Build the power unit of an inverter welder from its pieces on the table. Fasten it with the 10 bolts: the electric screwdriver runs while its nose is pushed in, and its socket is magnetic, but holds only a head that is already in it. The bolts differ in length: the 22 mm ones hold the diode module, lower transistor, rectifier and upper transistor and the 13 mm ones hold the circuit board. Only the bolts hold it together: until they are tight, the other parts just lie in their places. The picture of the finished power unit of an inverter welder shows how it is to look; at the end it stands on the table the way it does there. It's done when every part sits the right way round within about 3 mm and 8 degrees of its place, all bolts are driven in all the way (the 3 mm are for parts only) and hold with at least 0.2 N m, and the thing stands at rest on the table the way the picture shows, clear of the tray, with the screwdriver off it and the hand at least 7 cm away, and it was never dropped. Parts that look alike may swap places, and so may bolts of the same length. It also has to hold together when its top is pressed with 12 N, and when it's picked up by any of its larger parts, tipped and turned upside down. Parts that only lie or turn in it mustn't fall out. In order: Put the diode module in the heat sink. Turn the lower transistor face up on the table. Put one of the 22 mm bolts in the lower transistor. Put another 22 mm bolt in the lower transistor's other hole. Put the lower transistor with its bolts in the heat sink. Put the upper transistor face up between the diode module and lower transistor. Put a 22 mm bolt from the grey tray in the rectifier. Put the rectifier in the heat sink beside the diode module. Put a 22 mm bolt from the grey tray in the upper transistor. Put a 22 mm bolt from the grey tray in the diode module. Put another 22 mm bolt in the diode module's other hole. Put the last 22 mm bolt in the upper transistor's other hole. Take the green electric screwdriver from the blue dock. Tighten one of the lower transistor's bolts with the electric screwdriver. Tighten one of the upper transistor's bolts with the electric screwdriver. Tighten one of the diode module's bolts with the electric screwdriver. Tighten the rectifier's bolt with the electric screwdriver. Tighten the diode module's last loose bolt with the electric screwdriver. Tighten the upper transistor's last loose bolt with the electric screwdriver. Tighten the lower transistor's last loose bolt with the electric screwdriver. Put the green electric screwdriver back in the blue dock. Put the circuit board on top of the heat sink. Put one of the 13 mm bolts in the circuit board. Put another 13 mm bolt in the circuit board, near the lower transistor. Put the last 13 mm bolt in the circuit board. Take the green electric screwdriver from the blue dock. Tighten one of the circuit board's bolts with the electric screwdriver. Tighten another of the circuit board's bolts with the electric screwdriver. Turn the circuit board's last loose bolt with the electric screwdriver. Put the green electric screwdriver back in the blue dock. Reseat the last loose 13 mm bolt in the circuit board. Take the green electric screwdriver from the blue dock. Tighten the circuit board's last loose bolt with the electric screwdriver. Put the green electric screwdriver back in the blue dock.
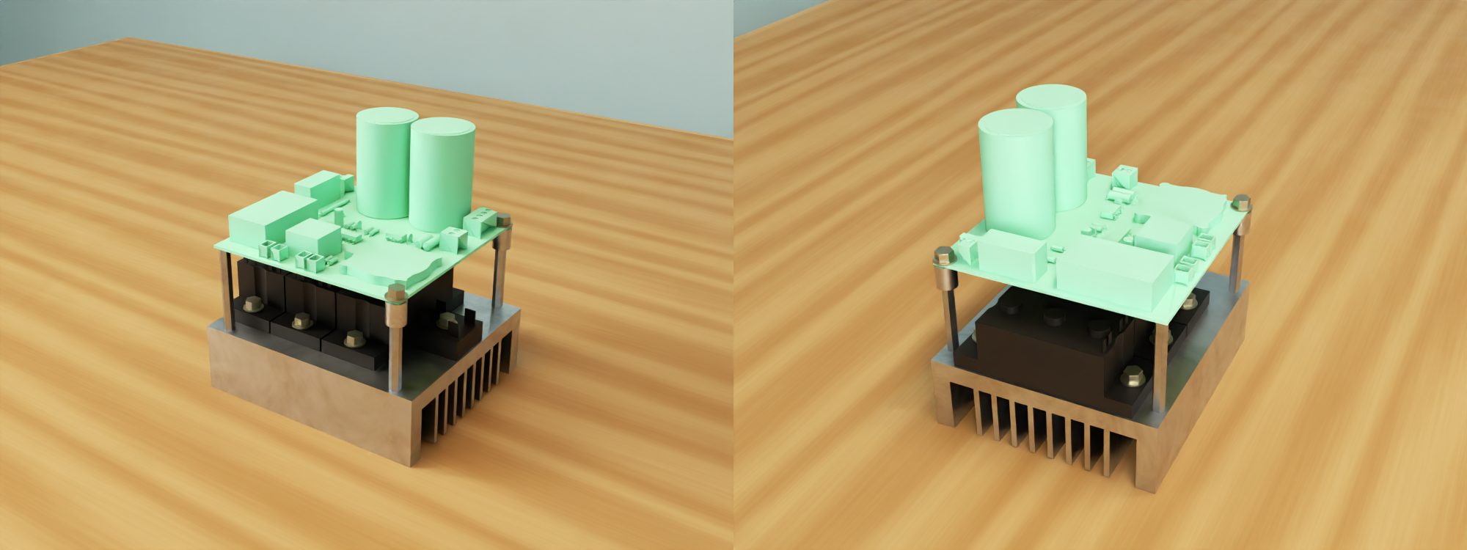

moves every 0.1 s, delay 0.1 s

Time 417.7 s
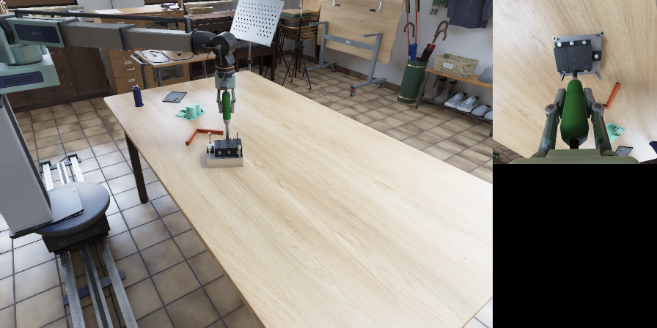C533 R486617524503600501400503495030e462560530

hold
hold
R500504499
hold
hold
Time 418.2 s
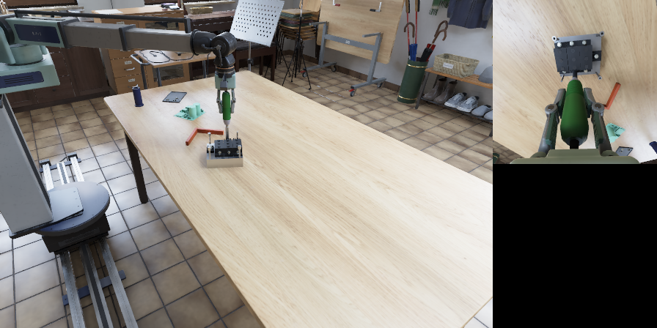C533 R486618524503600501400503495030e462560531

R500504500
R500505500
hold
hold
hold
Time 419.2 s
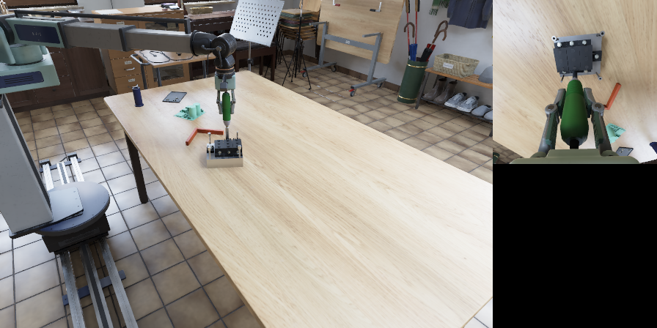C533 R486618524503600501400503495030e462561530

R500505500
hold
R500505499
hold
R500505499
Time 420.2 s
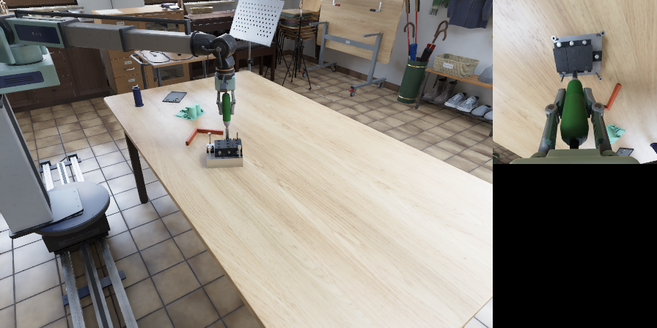C533 R486619524503600501400503495030e462561531

hold
hold
hold
hold
hold
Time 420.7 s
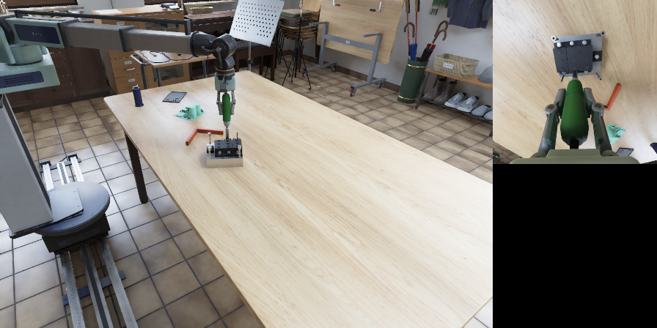C533 R486619524503600501400503495030e462561530

hold
hold
hold
hold
hold
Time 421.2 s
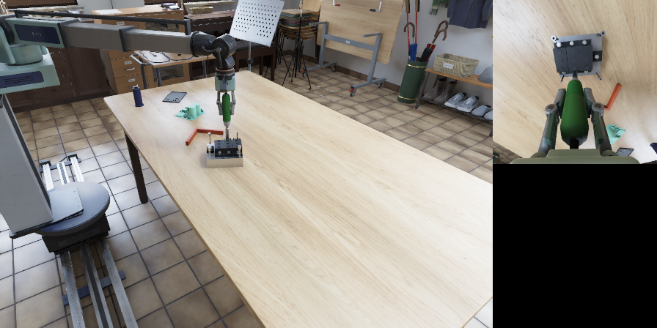C533 R486619524503600501400503495030e462562530

hold
hold
R500505499
hold
hold
hold
R500505499
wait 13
R500499500
R500491500
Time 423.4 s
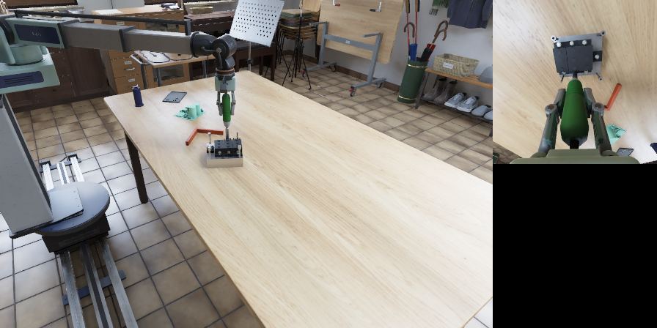C533 R486619524503600501400503495030e462562530

R500482500
R500474499
R493470499
R483479500
R477490500
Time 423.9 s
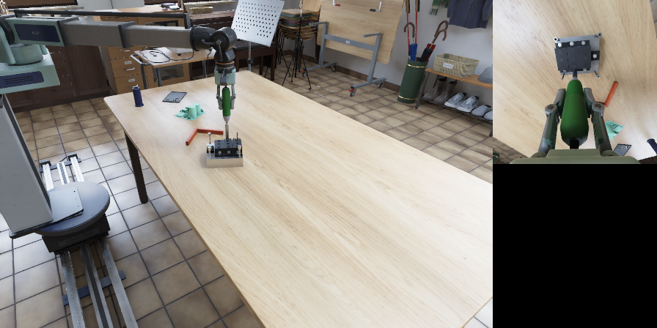C533 R485612524502600501400503495030e462555530

R475496500
R482498500
R490499500500499500500
hold
hold
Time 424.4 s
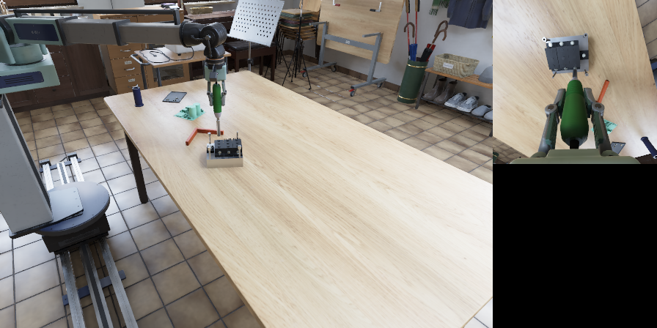C533 R477610524503600501400503495030e454553531

hold
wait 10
R500500500
R500502500500501500500
R501504500
R501505500
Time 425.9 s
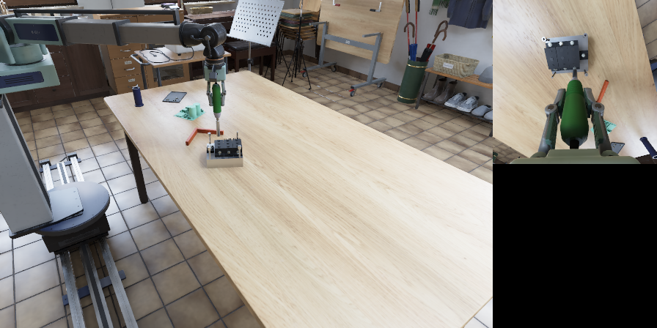C533 R477611524502600501400503495030e454553531

R500506500
R500506500
R500506500
R500506500
R500506499
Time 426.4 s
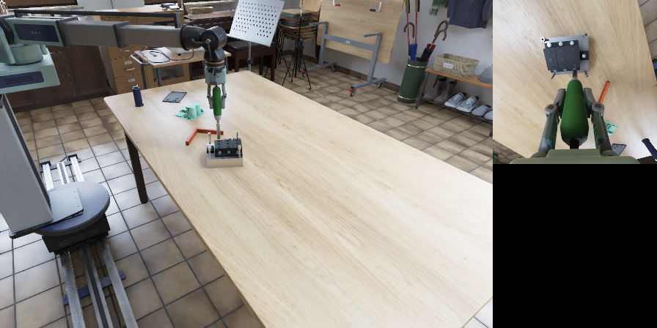C533 R477613524503600501400503495030e454556531

R500506499
R500505499
R499505499
R499504500
R499503500
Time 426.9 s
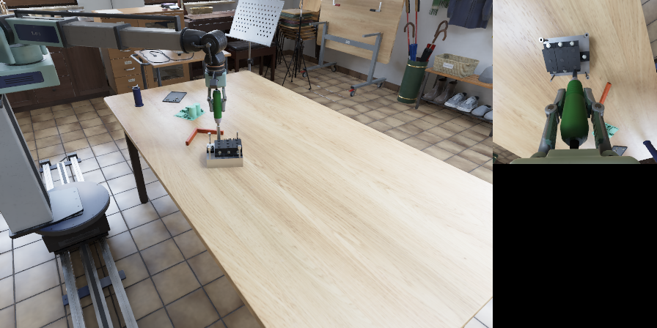C533 R477616523503600501400503495030e454558530

R500504500
R500505499
R501506499
hold
R501505499
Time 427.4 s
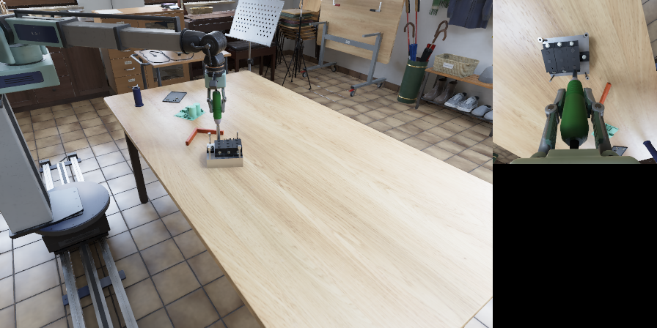C533 R477617523503600501400503495030e454559530

R500505499
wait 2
R501503500
hold
R501504500
hold
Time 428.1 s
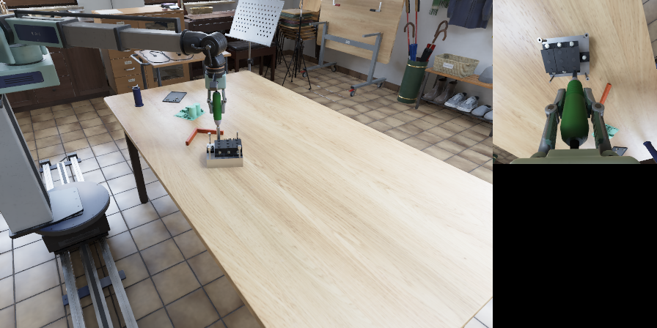C533 R477617523502600501400502495030e454560530

R500504500
hold
R500504500
hold
R501505500
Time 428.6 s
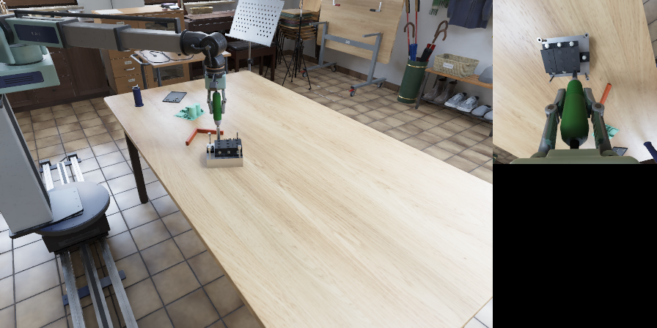C533 R477618523502600501400503495030e454560530

hold
hold
hold
hold
R500505500
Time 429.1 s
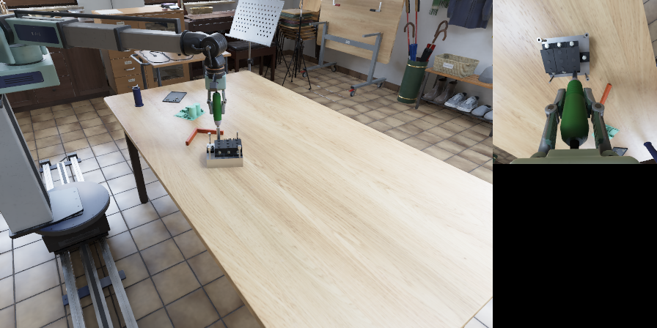C533 R477618523502600501400502495030e454561530

hold
hold
R501505500
hold
hold
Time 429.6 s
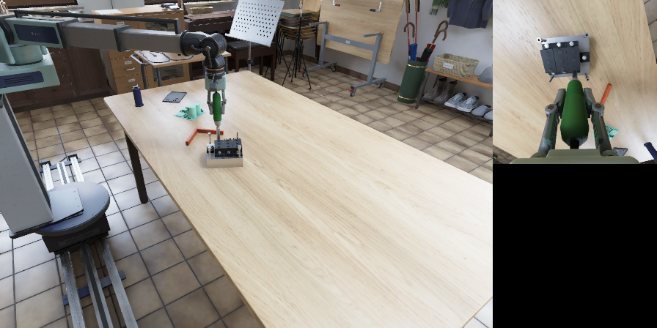C533 R477618523503600501400503495030e454561530

R501505500
hold
hold
R501505499
hold
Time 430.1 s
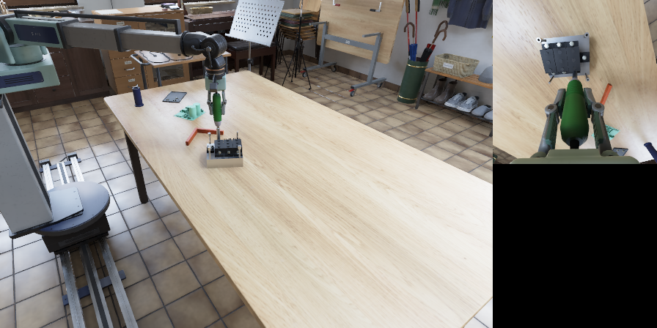C533 R477619523502600501400502495030e454561530

R500506500
hold
hold
R501505500
hold
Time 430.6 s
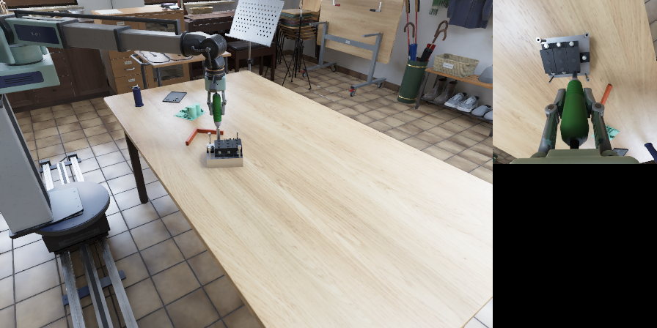C533 R477619523503600501400503495030e454561530

hold
hold
hold
hold
hold
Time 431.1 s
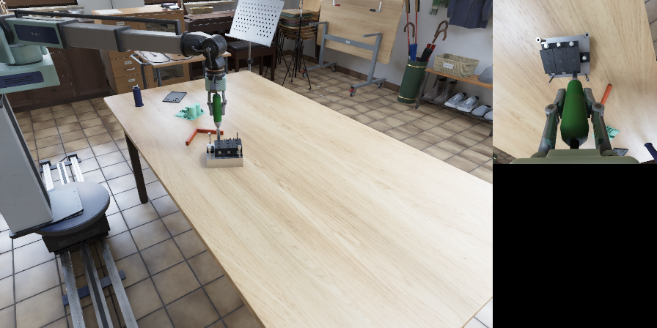C533 R477619523502600501400502495030e454562530

hold
hold
hold
hold
hold
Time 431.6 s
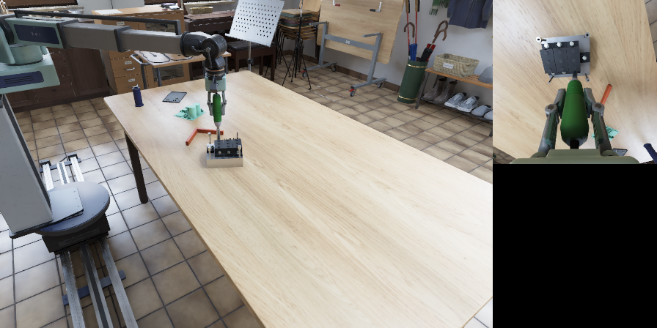C533 R477619523502600501400502494030e454562530

hold
hold
hold
hold
hold
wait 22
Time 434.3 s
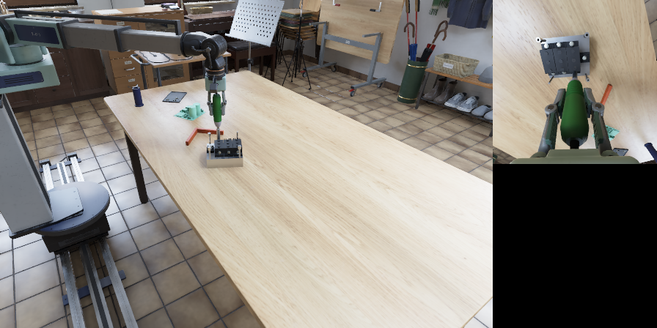C533 R477619523502600501400502495030e454562530

R501496499
R501486499
R500475499
R498467497
R490473487
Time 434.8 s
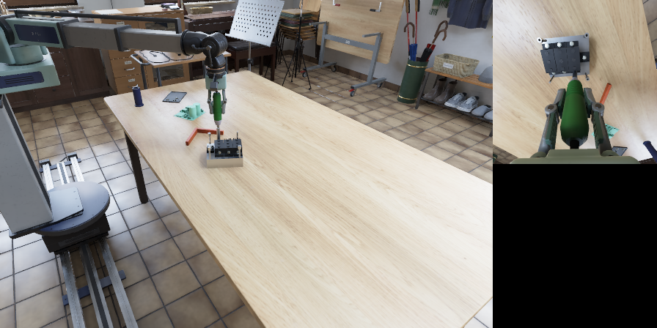C533 R477616523502600501400502495030e454559530

R484487474
R481497470
R483500473
R489500484
hold
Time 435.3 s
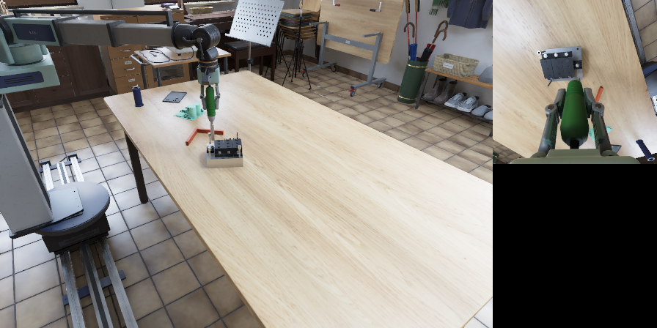C533 R472610514503600501400503495030e449553523

hold
R500499499
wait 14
R499500500
R499502499
R499505499
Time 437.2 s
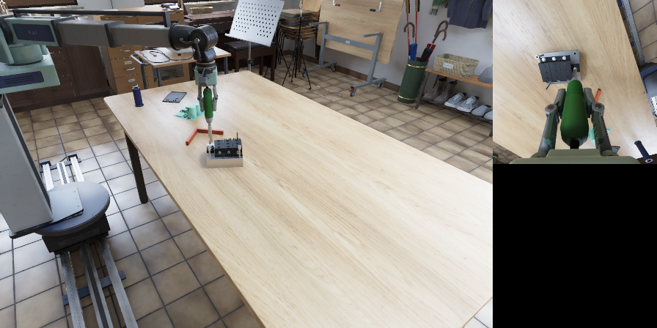C533 R471610512502600501400503495030e448553521

R499506499
R499506500
R500506500
R500506500
R500506500
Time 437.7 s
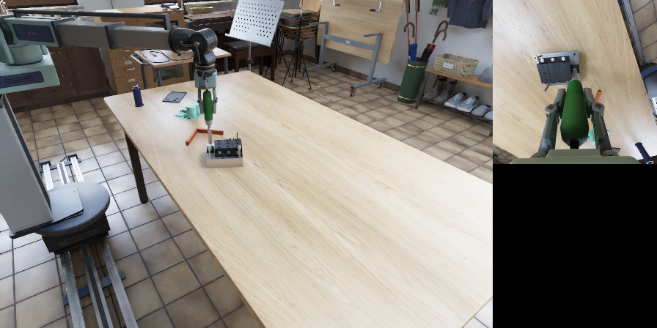C533 R470613512503600501400503495030e447556521

R500506500
R500505500
R500504500
R499503500
R499504500
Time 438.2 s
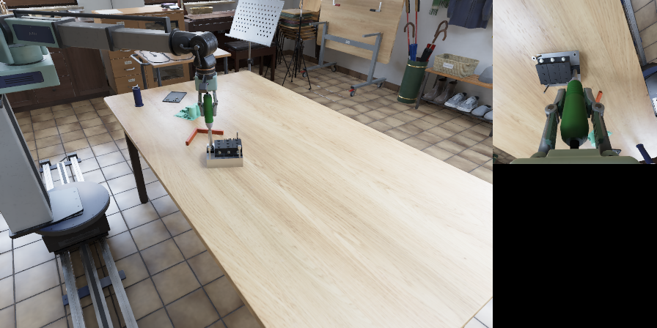C533 R470615512503600501400503495030e448558520

R499505500
R499505500
R499505500
R499505500
hold
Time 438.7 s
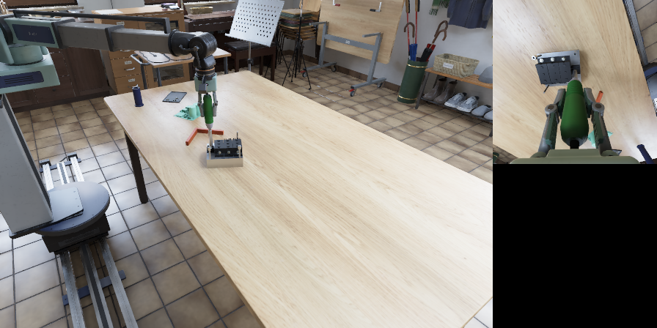C533 R470616512504600502400504495030e447559520

hold
R499505499
hold
R499505499
R499505499
hold
R499506500
hold
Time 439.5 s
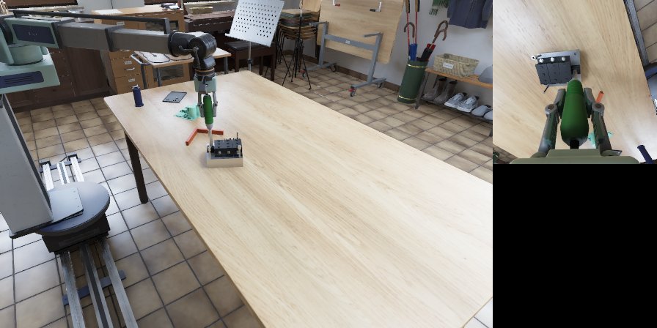C533 R470616512504600502400504495030e447559520

hold
R499506499
hold
hold
R498506499
hold
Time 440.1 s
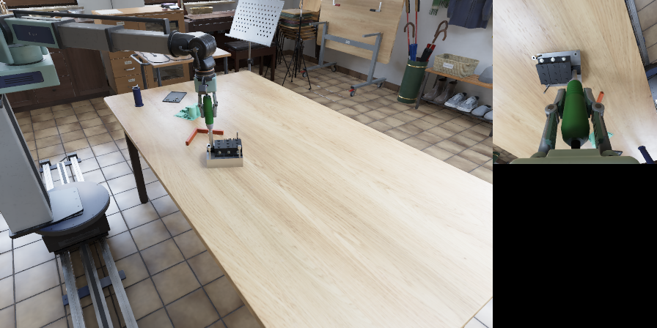C533 R470617512505600501400505495030e447559521

R498507499
hold
hold
R501507500
hold
